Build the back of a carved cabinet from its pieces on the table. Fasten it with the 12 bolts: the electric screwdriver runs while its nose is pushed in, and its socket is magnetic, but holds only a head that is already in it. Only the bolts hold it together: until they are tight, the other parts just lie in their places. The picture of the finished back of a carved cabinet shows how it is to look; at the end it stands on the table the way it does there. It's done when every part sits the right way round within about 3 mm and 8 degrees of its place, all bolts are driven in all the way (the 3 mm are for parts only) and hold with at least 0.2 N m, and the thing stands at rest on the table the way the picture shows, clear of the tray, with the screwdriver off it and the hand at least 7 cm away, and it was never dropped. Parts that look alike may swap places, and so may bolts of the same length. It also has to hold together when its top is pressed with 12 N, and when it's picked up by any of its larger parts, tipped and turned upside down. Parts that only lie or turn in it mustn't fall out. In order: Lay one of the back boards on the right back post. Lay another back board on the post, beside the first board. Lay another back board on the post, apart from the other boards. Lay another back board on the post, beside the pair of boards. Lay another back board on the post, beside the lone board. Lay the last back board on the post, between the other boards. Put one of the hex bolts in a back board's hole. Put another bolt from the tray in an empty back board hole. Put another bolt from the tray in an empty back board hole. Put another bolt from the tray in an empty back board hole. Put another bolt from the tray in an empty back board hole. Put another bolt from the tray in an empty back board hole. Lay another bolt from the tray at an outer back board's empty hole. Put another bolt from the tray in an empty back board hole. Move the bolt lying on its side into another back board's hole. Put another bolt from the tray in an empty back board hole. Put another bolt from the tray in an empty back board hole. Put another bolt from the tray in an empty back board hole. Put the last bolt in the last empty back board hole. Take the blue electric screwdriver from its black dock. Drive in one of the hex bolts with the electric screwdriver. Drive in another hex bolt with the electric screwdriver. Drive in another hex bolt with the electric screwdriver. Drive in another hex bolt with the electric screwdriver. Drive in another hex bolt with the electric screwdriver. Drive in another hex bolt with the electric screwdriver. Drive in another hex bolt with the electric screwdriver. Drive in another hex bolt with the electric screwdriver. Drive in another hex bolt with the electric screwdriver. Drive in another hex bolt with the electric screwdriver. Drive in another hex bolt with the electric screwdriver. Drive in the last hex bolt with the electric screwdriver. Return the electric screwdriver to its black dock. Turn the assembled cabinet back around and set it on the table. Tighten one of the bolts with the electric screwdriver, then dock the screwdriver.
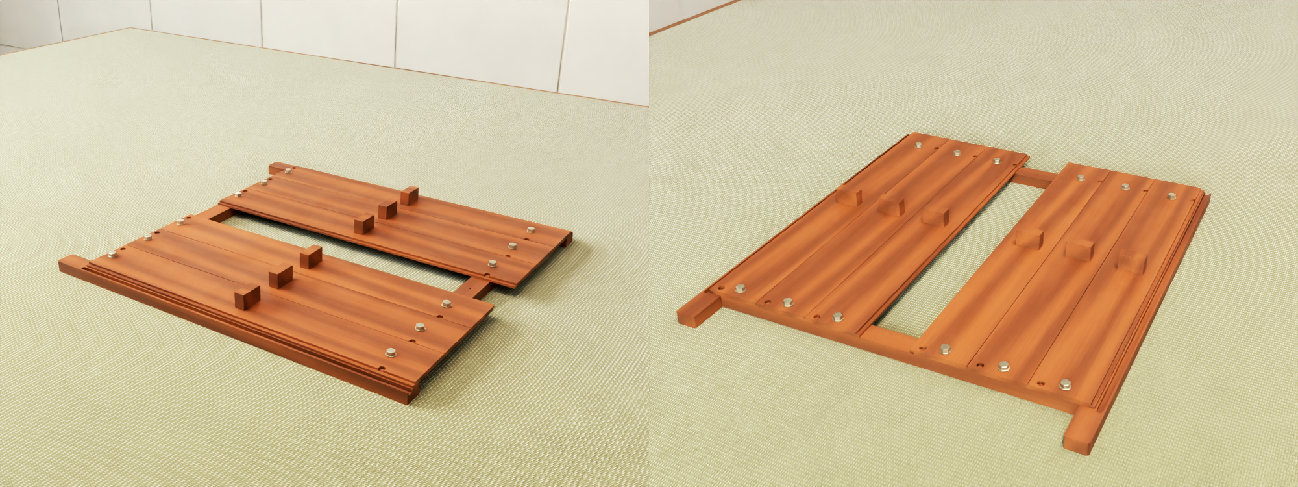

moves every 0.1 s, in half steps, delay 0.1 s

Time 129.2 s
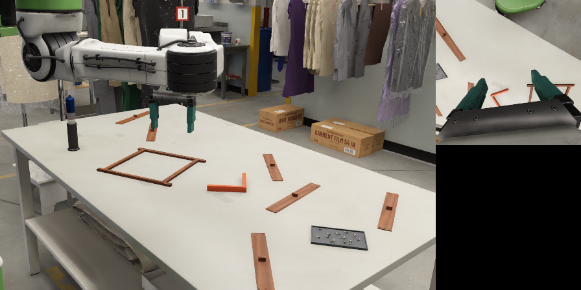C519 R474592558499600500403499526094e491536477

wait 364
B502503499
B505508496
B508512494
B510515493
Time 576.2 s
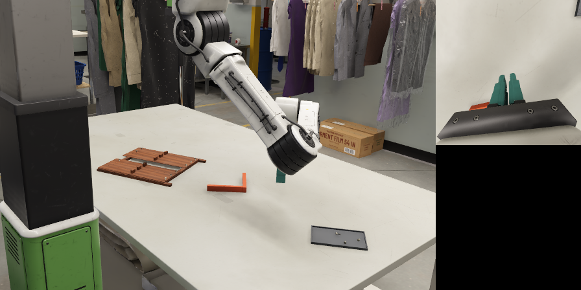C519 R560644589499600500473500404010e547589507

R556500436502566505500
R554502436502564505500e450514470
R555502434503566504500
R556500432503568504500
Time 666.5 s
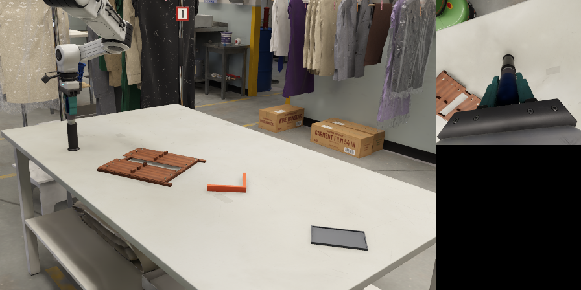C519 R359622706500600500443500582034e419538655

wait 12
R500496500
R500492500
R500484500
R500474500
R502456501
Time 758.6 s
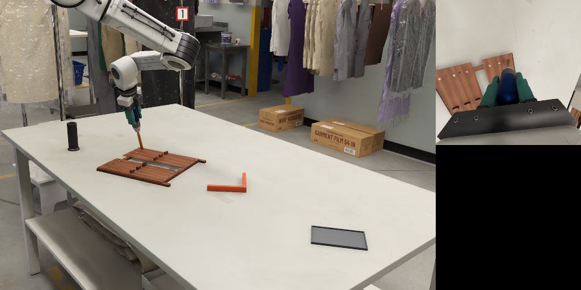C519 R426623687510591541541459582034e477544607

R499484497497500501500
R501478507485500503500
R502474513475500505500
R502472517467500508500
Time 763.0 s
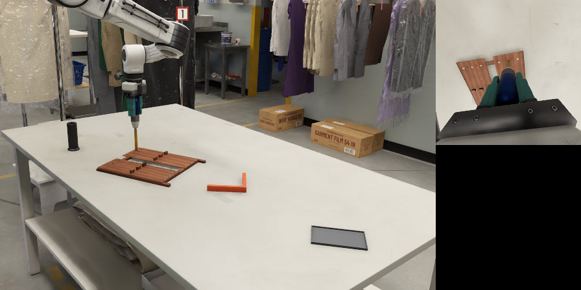C519 R426619693501600500542499591034e468537626

hold
hold
hold
hold
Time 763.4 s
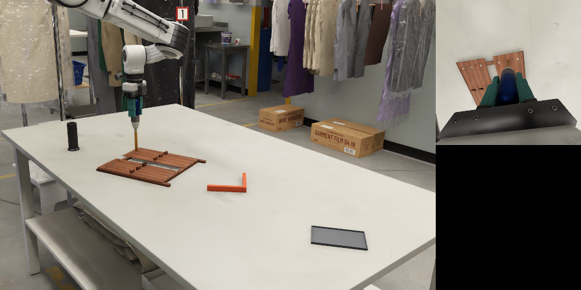C519 R426619693500600500542500591034e468538626

hold
hold
R498504499
R498506499
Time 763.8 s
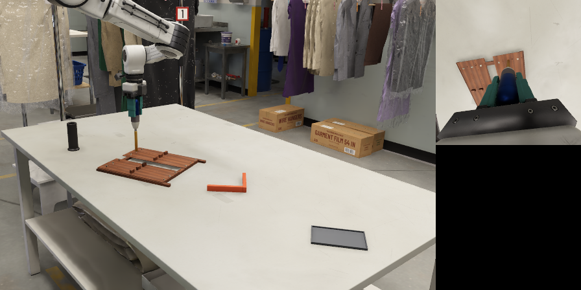C519 R426619693500600500542500591034e468538626

R498508499
R499510497
R499510497
hold
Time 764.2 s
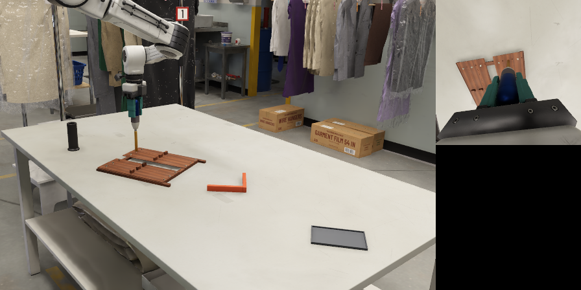C519 R426620693500600500542500591034e468538626

R501508498
hold
R499508497
hold
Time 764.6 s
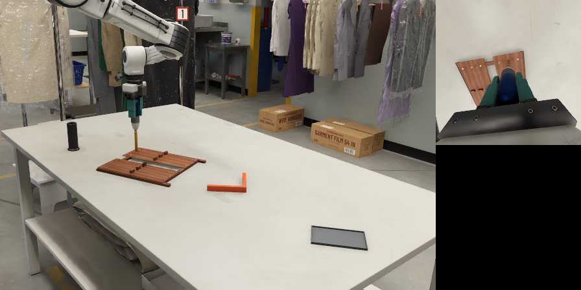C519 R426620693500600500542500591034e468538626

hold
R498508499
hold
R499510497
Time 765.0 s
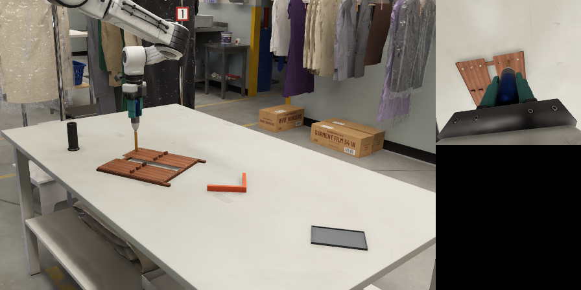C519 R426620693500600500543500591034e468538626

hold
hold
hold
hold
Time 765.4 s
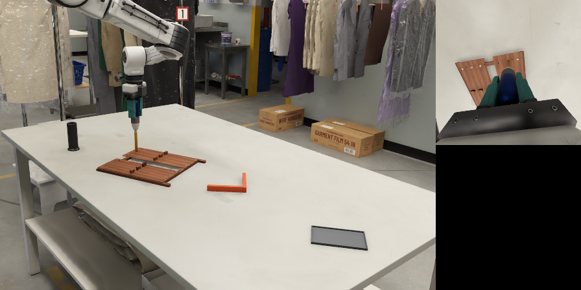C519 R426621693500600500542499591034e468538626

hold
hold
R500510500
hold
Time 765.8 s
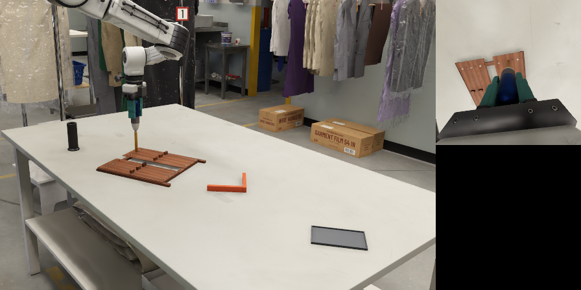C519 R426621693500600500542499591034e468538626

hold
R499510497
hold
hold
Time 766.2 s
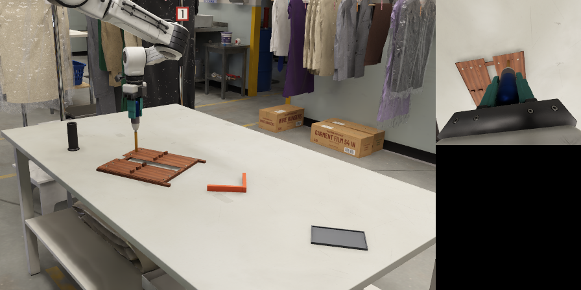C519 R426621693500600500542500591034e468538626

hold
hold
hold
hold
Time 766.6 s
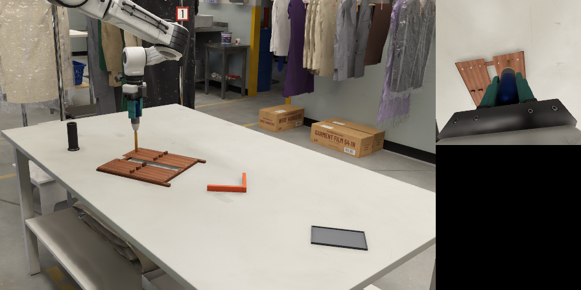C519 R426621693500600500542500591034e468538626

hold
hold
hold
hold
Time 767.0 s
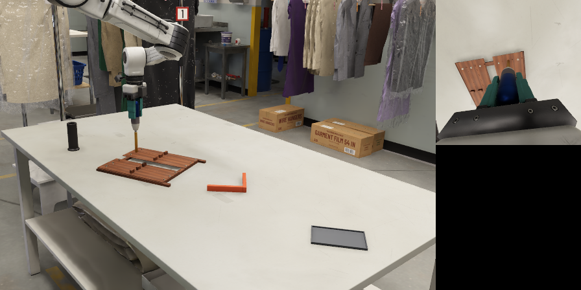C519 R426621693500600500542500591034e468538626

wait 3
R499508497500500500500
R500506496
R498504490505500498500
R498500483513500498500
R498502470522500496500
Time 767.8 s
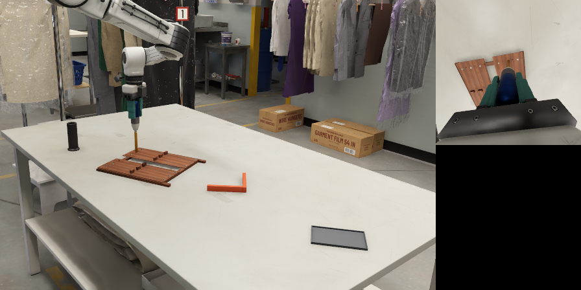C519 R425621692501600504542496591034e470538624

R495506457531500493500
R492510451537500490500e534520430
R490514450537500490500
R492514455531500493500
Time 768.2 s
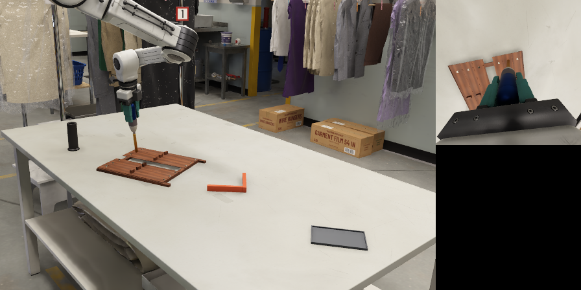C519 R424621684506597525541475588034e476540613

R495508466522500496500
R497498480510502498500
R497488492500502500500
R501480503490500502500
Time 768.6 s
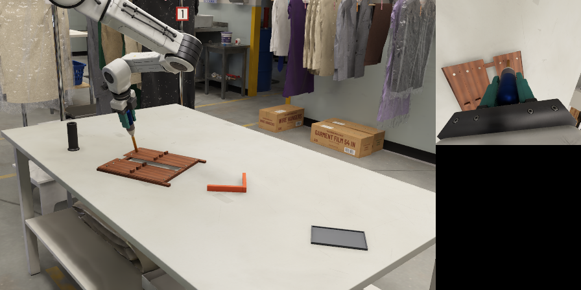C519 R423622677510590542541458581034e479544603

R502474510479500505500
R502472517469500507500
R502474522464500508500
R502478522464500508500
